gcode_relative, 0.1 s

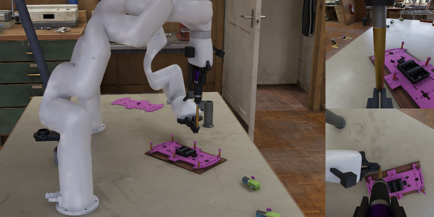R 483 102 271, -2 0 -100, 43 -90 -1, 31. L 473 127 70, 26 -89 -37, -96 -28 1, 2. Camera 208 -1636 709, 8 95 -30, 100 -8 0

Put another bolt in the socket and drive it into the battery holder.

T1 G91 G1 X-0.1 Y-0.8 Z0.2 A0.3 B0.0 C-11.0 S18.9
T2 G91 G1 X0.0 Y0.0 Z0.0 A0.0 B0.0 C0.0 S0.0
